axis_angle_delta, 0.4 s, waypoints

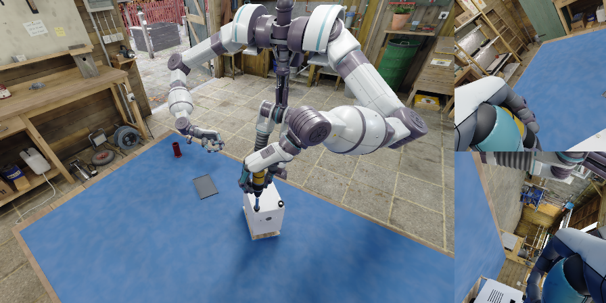R 462 -100 149, 52 83 -19, -84 54 5, 0, tips 25 50 133, 28 65 134, 9 55 81. L 674 261 315, 4 -2 -100, -75 66 -5, 25, tips 21 -34 153, 33 -76 154, 8 -83 154. Base. Camera 1087 481 843, -60 -49 -64, -60 80 -5

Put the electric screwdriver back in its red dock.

right position: 0.1 0.0 0.0; gripper: 0.1; thumb: 0.0 0.2 -0.1; index: 0.0 -0.1 0.0; middle: 0.0 0.0 0.0
left position: 0.0 0.0 0.6; rotation: 0.17 0.96 -0.20 0.3; gripper: 1.0; thumb: 0.1 -3.1 -1.1; index: -0.1 0.9 -0.3; middle: 0.0 2.1 -0.9
base: 0.0 0.0 0.0
